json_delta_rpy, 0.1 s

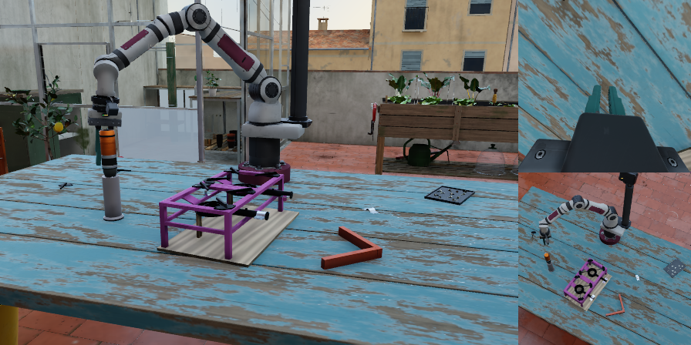R 336 -363 109, 3 -11 -99, -65 76 -10, 12. Camera 1343 339 364, -94 -25 -24, -26 97 1

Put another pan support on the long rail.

{"arm": {"position": {"x": -11.2, "y": -20.3, "z": -5.2}, "rotation": {"roll": -0.3, "pitch": 0.6, "yaw": -1.7}}}
